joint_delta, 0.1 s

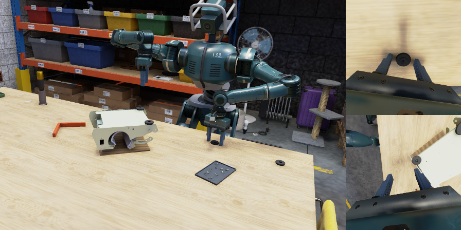R joints 115 49 -97 110 -71 96 -47, 410 -200 244, 0 0 -100, 95 30 0, 58. L joints 85 46 -104 117 -102 76 58, 381 169 12, -1 0 -100, -25 -97 0, 58. Torso joints 309. Base. Camera 1584 458 579, -86 -37 -35, -41 91 6

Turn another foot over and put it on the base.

L500501500499500500498460 B500500500
